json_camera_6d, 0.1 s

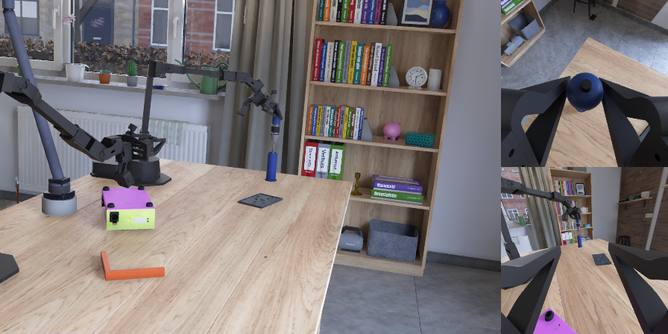R -275 -78 1627, 60 -21 77, 80 20 -57, 58. L 110 -196 2220, 62 71 33, 25 23 -94, 34. Camera 1298, 7 -97 -22
{"right": {"position": [-0.275, -0.078, 1.627], "rotation": [0.032, -0.959, -0.283, 0.796, 0.196, -0.573], "gripper": 0.058}, "left": {"position": [0.110, -0.196, 2.220], "rotation": [0.742, -0.670, 0.036, 0.250, 0.225, -0.942], "gripper": 0.034}}

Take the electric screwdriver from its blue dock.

{"right": {"position": [-0.275, -0.078, 1.627], "rotation": [0.029, -0.959, -0.283, 0.796, 0.194, -0.574], "gripper": 0.058}, "left": {"position": [0.112, -0.226, 2.215], "rotation": [0.741, -0.670, 0.036, 0.248, 0.223, -0.943], "gripper": 0.029}}
